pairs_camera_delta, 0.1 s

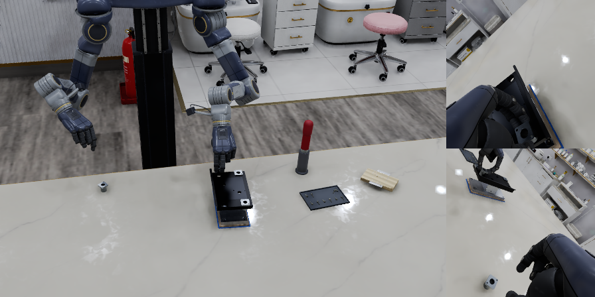R -458 -9 1730, 12 87 47, 78 21 -59, 17, tips 16 25 124, 16 69 126, 6 44 74, -10 40 66, -22 39 59. L -16 59 1724, -2 82 57, -11 -57 81, 21, tips 15 -28 124, 24 -64 125, 6 -65 125, -10 -43 56, -22 -42 51. Base. Camera 1149, 2 -82 -57

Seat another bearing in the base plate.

R: position x=+0 y=+0 z=+0 grip=-1 thumb thumb_x=+0 thumb_y=+0 thumb_z=+0 index index_x=+0 index_y=-1 index_z=+0 middle middle_x=+0 middle_y=+0 middle_z=+0 ring ring_x=+0 ring_y=+0 ring_z=+0 little little_x=+0 little_y=+0 little_z=+0 | L: position x=+1 y=+1 z=-1 rotation rx=+1.5 ry=+0.0 rz=+0.0 grip=-15 thumb thumb_x=+2 thumb_y=-17 thumb_z=-5 index index_x=-1 index_y=+9 index_z=-3 middle middle_x=+0 middle_y=+7 middle_z=-2 ring ring_x=+0 ring_y=+0 ring_z=+0 little little_x=+0 little_y=+0 little_z=+0 | base forward=+0 left=+0 turn_left=+0.0
